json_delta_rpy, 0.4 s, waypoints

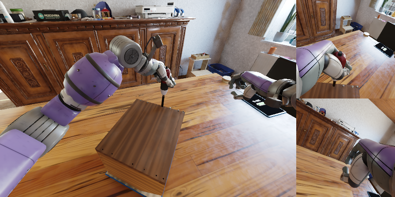R 539 -350 303, 52 13 -85, 85 0 52, 2, tips 18 34 107, 18 59 108, 6 43 74, -10 41 66. L 562 -114 328, -19 -65 -74, -98 17 10, 0, tips 15 -41 122, 24 -46 124, 6 -47 122, -10 -44 55. Base. Head -3 38. Camera 171 -4 568, 78 -4 -62, -5 -100 0

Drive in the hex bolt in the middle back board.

{"right": {"position": {"x": 0.9, "y": 0.3, "z": -0.5}, "thumb": {"thumb_x": 0.1, "thumb_y": -0.5, "thumb_z": 0.0}, "index": {"index_x": -0.1, "index_y": -0.5, "index_z": -0.1}, "middle": {"middle_x": 0.0, "middle_y": 0.0, "middle_z": 0.1}, "ring": {"ring_x": 0.0, "ring_y": 0.0, "ring_z": 0.1}}, "left": {"position": {"x": -0.1, "y": 0.0, "z": -5.9}, "rotation": {"roll": 0.5, "pitch": 0.1, "yaw": 0.0}, "thumb": {"thumb_x": 3.1, "thumb_y": -26.0, "thumb_z": -12.0}, "index": {"index_x": -6.2, "index_y": 14.9, "index_z": -7.9}, "middle": {"middle_x": -2.2, "middle_y": 16.2, "middle_z": -13.4}, "ring": {"ring_x": 0.1, "ring_y": -0.2, "ring_z": 1.9}}, "base": {"forward": -0.1, "left": 0.1, "turn_left": 0.0}, "head": {"pan": 0.3, "tilt": 0.1}}
